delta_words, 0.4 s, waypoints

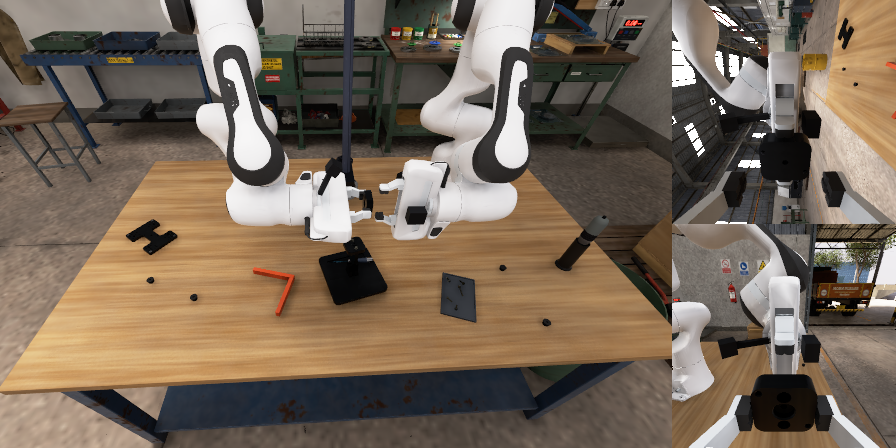R 65 422 507, 100 1 6, 6 0 -100, 48. L 108 422 509, -100 -2 -6, -2 100 0, 64. Camera 770, 1 69 72, 100 -1 0

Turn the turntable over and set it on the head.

R right 0 close 5 L left 23 near 1 tipaway 0
